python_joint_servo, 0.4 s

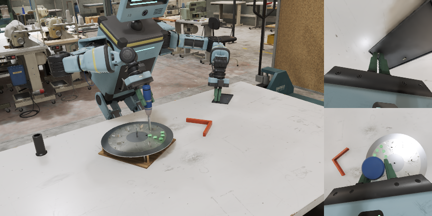R joints 129 61 -91 108 -107 75 -130, 592 -324 195, 50 0 -87, 0 -100 0, 34. L joints 107 53 -88 102 -95 69 -166, 529 234 19, 9 -24 -97, 57 81 -15, 6. Torso joints 349. Base. Camera 1489 -1026 645, -69 60 -39, 67 74 -6
right.servo_j([2.258, 1.067, -1.585, 1.891, -1.861, 1.307, -2.275])
right.gripper.move(0.034)
left.servo_j([1.862, 0.923, -1.534, 1.787, -1.660, 1.201, -2.889])
left.gripper.move(0.006)
torso.move(0.349)
base.move(0.000, 0.000, 0.000)

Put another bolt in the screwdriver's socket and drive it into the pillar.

right.servo_j([2.257, 1.058, -1.585, 1.886, -1.862, 1.308, -2.272])
right.gripper.move(0.000)
left.gripper.move(0.014)
